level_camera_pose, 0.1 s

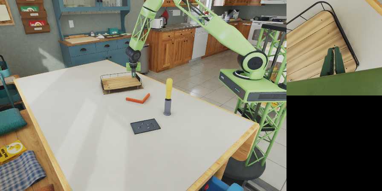R -83 539 1348, -3 93 36, 100 0 8, 6. Base. Camera 600, 0 47 89, 100 1 0
R479635587497593536600500508006 B500500500

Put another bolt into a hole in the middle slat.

R479636587497593537600500508000
